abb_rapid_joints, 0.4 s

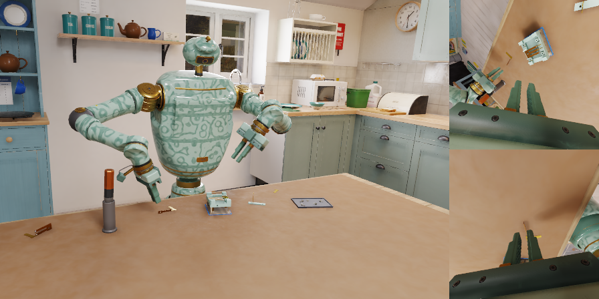R joints 60 71 -67 106 115 -81 134, 432 -321 62, -2 34 -94, -99 -14 -4, 13. L joints 81 9 -58 71 125 -108 32, 534 -47 218, -19 -55 -82, 81 39 -45, 13. Torso joints 276. Base. Camera 1618 -724 549, -84 49 -23, 49 87 4
T_ROB_R: MoveAbsJ [60.1,70.9,-67.2,106.3,115.3,-81.5,134.1], vmax, fine, tool0;
T_ROB_R: g_MoveTo 13.0;
T_ROB_L: MoveAbsJ [80.7,9.1,-57.7,71.2,124.8,-107.9,32.3], vmax, fine, tool0;
T_ROB_L: g_MoveTo 13.0;
Set_torso [276.2];
Set_base [0.0,0.0,0.0];

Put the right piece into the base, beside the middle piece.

T_ROB_R: MoveAbsJ [59.5,70.7,-67.3,106.1,114.6,-80.8,133.5], vmax, fine, tool0;
